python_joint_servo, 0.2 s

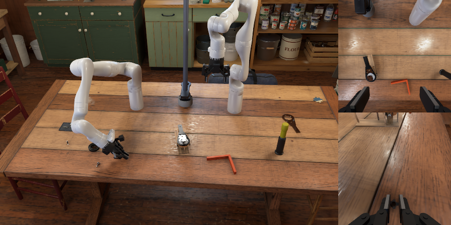R joints -29 62 -22 79 -17 63 129, 558 -303 787, -15 63 -76, 97 23 0, 15. L joints 26 -1 -2 93 0 89 152, 327 186 1152, 0 0 -100, 0 100 0, 85. Camera 1814 136 2060, -79 -11 -60, -11 99 -4
right.servo_j([-0.503, 1.085, -0.388, 1.372, -0.299, 1.091, 2.247])
right.gripper.move(0.015)
left.servo_j([0.454, -0.026, -0.034, 1.616, -0.001, 1.551, 2.653])
left.gripper.move(0.085)

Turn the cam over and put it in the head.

right.servo_j([-0.503, 1.083, -0.389, 1.372, -0.299, 1.092, 2.246])
right.gripper.move(0.005)
left.servo_j([0.456, -0.026, -0.036, 1.618, -0.002, 1.545, 2.650])
